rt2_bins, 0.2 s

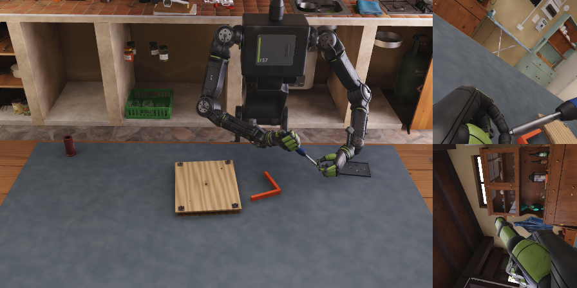R 505 65 290, 13 74 66, 99 -13 -6, 0, tips 65 95 80, 22 44 71, 5 43 73, -11 40 73, -29 44 71. L 477 155 90, 7 -98 -20, -100 -7 0, 0, tips 18 -40 106, 19 -53 108, 6 -43 72, -10 -41 64, -21 -40 57. Base. Camera 1916 -252 1201, -82 0 -57, 0 100 1

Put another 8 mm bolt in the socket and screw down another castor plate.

0 128 128 128 128 128 128 255 128 128 128 128 128 128 128 128 128 128 128 128 128 128 128 128 127 128 126 134 121 255 128 128 128 128 128 128 128 128 128 128 128 128 128 128 128 128 128 128
